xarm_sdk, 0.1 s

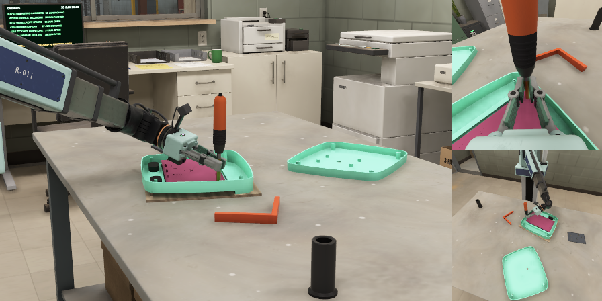R 657 159 77, 59 -74 -33, -80 -60 -7, 9. Base. Camera 56 -1239 473, 40 89 -23, 91 -41 -1
arm.set_servo_cartesian([657.4, 159.1, 76.8, -168.5, -70.1, -63.8])
arm.set_gripper_position(80)
base.move(0.0, 0.0, 0.0)

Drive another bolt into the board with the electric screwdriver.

arm.set_servo_cartesian([656.9, 158.9, 76.8, -164.7, -71.4, -49.3])
arm.set_gripper_position(0)
base.move(0.0, -0.1, 0.0)
